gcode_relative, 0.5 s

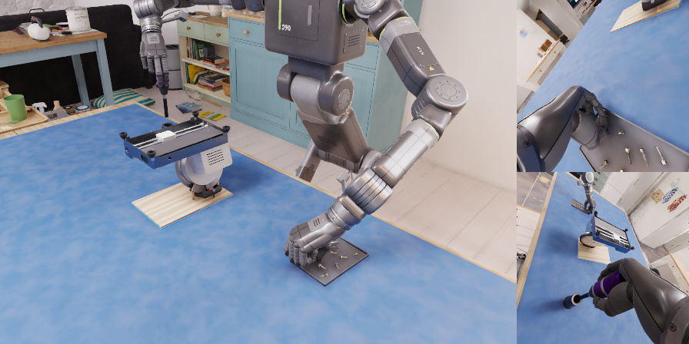R 376 -273 241, 0 0 -100, 51 86 0, 29, tips 16 27 124, 24 71 125, 6 71 125, -10 43 56, -22 42 51. L 491 405 0, 4 -3 -100, -77 64 -5, 0, tips 18 -41 106, 19 -53 108, 7 -43 71, -10 -40 63, -21 -40 56. Base. Camera 1058 834 621, -62 -62 -49, -71 70 0

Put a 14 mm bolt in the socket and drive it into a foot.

T1 G91 G1 X0.0 Y0.0 Z0.0 A0.0 B0.0 C0.0 S13.8
T2 G91 G1 X-0.5 Y-0.1 Z0.7
T2 M100 (middle) 0.1 -0.1 -4.6
T2 M100 (ring) 0.0 -0.5 -2.7
T2 M100 (little) -0.4 -0.3 -2.5
